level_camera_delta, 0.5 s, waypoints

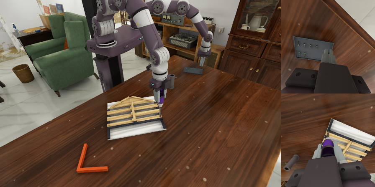R 72 492 574, 4 100 1, -75 4 -67, 34. L 466 605 1101, 0 100 2, 93 0 -36, 2. Base. Camera 1423, -3 63 78, 100 5 0

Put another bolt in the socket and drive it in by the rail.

R464504478515501475466 L500500500500500500498 B500500500
